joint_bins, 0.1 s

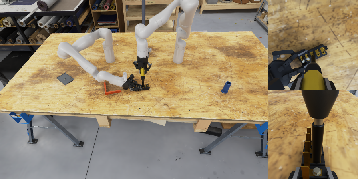R joints -29 82 -55 105 -10 23 115, 447 -20 24, -15 87 -48, 99 17 1, 36. L joints 12 40 -47 84 30 69 132, 447 14 192, 0 0 -100, 26 97 0, 31. Camera 1360 70 965, -68 -10 -73, -8 99 -5

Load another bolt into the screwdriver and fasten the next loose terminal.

128 128 128 128 128 128 128 0 129 128 128 127 128 130 128 62
